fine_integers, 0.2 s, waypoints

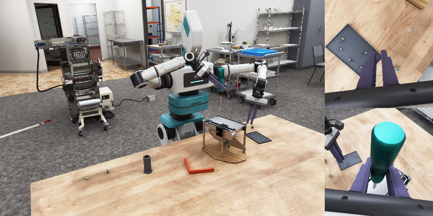R 464 -34 378, 55 54 -63, 71 -71 0, 30. L 437 210 100, 2 -31 -95, -70 -69 20, 12. Base. Camera 1533 -942 768, -85 41 -34, 45 89 -5
46413,-3420,37787,-23847,-9858,-11293,3047,43685,20989,10030,26468,-10692,2004,1204,0,0,0

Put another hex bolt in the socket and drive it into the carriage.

45832,-6916,36191,-23822,-9986,-11272,0,42852,23111,7185,29268,-9322,404,1504,-18,0,5
